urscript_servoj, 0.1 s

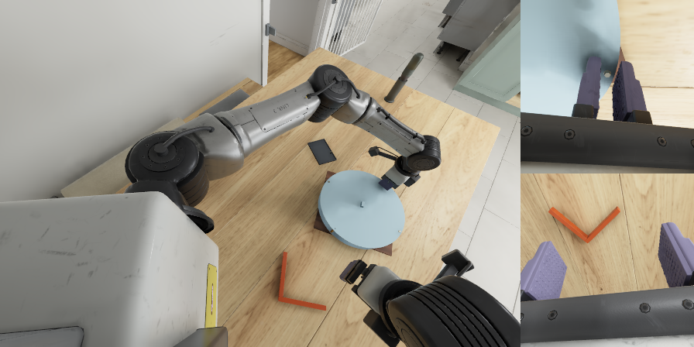R joints 84 14 -77 122 82 -98 67, 362 38 274, 13 11 -98, 64 -77 0, 94. L joints 83 40 -108 66 94 -68 150, 629 345 64, 0 0 -100, 83 56 0, 16. Torso joints 546. Base. Camera 165 66 678, 4 49 -87, 100 -8 0
servoj([1.4711, 0.2378, -1.3525, 2.1377, 1.4276, -1.7179, 1.1641]) # right
rq_move(0) # right
servoj([1.4518, 0.6914, -1.8786, 1.1491, 1.6457, -1.1861, 2.6176]) # left
rq_move(212) # left
set_torso([0.546])
set_base([0.000, 0.000, 0.0000])

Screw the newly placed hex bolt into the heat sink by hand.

servoj([1.4523, 0.6943, -1.8790, 1.1545, 1.6441, -1.1856, 2.6204]) # left
rq_move(255) # left
set_base([0.000, 0.000, -0.0003])
